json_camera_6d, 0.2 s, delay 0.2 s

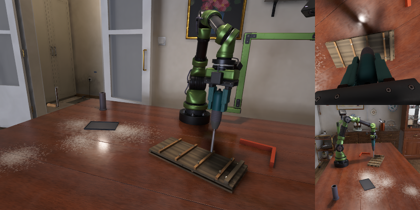R 199 5 632, -5 97 26, 76 20 -62, 34. Camera 371, 3 -96 -27
{"arm": {"position": [0.199, 0.005, 0.632], "rotation": [0.648, -0.164, 0.744, 0.760, 0.204, -0.617], "gripper": 0.034}}

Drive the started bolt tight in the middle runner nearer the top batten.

{"arm": {"position": [0.199, 0.010, 0.634], "rotation": [0.648, -0.165, 0.744, 0.760, 0.204, -0.617], "gripper": 0.024}}
